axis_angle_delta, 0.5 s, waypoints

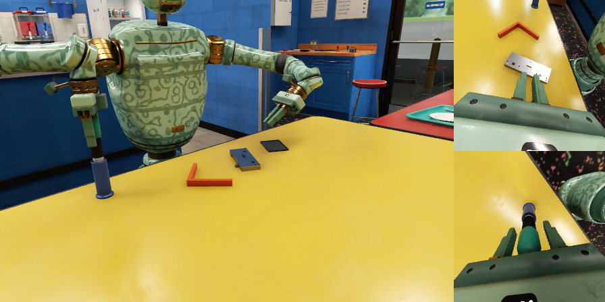R 389 -390 167, 0 0 -100, -87 49 0, 56. L 507 153 126, -20 -76 -62, -97 25 0, 12. Base. Camera 1215 -625 411, -72 60 -35, 65 76 -3

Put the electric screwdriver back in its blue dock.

right position: 0.0 0.0 1.5; rotation: -0.43 0.89 0.14 0.1
left position: 0.0 0.0 0.0; rotation: -0.30 -0.39 -0.87 0.1
base: 0.0 0.0 0.0
